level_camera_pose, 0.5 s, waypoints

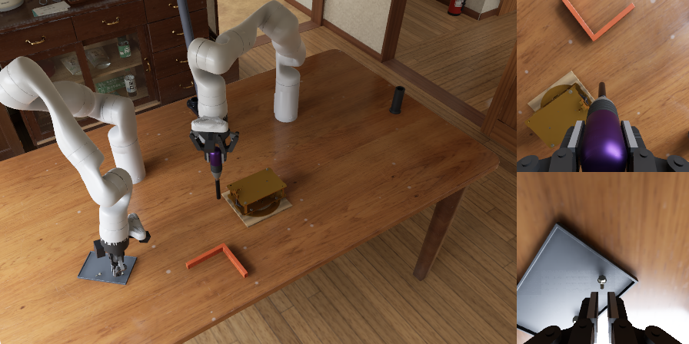R -404 1149 810, -15 99 -8, 48 1 -88, 9. L -119 896 1012, -2 100 0, -100 -2 6, 34. Camera 1194, 0 69 72, 100 0 0
R399787452485599492548501412009 L470724503498600500400498506034

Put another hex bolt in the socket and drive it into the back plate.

R399791452485599492546500411009 L470724503498600500400498506000
